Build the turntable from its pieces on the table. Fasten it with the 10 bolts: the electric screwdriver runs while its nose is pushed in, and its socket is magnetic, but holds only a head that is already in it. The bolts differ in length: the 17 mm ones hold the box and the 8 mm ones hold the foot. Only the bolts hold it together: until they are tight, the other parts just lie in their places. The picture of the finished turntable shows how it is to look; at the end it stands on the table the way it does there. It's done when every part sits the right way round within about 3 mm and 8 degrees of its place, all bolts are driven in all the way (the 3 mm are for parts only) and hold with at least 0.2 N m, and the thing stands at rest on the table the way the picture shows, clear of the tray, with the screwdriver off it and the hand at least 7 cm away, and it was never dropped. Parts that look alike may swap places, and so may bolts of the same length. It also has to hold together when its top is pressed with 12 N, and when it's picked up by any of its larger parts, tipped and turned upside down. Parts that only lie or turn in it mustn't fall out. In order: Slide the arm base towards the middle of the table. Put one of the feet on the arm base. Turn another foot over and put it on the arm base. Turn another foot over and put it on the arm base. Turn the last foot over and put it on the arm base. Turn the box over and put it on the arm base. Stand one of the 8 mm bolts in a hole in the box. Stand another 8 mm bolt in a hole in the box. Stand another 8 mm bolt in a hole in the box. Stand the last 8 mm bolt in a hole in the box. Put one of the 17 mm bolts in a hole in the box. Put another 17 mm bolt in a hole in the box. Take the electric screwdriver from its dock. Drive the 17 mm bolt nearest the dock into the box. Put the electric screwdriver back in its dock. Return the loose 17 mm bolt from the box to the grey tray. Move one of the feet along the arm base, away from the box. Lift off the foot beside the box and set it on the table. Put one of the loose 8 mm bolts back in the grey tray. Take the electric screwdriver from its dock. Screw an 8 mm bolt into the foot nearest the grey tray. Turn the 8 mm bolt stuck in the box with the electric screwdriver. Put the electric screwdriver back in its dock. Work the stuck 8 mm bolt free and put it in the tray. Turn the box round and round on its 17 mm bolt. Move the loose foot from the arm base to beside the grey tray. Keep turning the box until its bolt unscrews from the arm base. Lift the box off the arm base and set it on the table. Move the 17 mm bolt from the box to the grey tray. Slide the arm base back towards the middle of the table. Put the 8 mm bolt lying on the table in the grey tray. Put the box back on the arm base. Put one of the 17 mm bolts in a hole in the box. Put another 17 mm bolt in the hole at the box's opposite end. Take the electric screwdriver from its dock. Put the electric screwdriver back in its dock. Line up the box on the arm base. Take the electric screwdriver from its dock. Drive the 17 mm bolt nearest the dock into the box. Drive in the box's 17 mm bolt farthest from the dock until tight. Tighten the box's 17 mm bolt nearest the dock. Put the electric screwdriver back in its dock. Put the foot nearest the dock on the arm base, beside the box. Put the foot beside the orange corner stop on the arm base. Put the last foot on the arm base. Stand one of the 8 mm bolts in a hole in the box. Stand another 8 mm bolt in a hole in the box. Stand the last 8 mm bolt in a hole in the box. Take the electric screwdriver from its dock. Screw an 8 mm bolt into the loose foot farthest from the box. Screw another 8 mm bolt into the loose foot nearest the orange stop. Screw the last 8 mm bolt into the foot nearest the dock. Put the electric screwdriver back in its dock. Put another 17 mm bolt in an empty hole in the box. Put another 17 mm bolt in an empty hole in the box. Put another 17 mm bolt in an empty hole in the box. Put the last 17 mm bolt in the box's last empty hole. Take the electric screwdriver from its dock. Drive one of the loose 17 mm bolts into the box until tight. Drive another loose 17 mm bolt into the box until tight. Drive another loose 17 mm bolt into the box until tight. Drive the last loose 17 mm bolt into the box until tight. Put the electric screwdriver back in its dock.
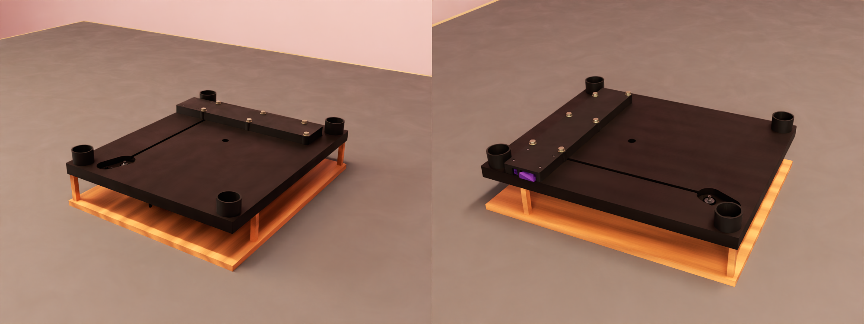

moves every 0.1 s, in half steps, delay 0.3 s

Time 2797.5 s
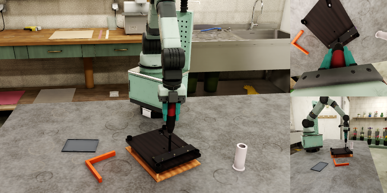C524 R529628482501600500600499506034e521518545

hold
R500504500
hold
hold
